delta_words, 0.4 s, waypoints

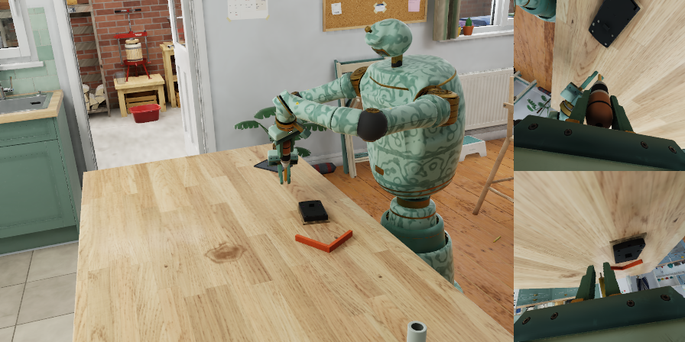R 62 719 1720, 3 68 -73, 100 0 4, 15. L 64 574 1641, -3 90 44, -84 22 -49, 35. Base. Camera 1566, -2 37 93, 100 6 0

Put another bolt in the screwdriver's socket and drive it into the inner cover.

R right 1 tipaway 0 L up 3 near 1 tipaway 0 close 34 B500500500
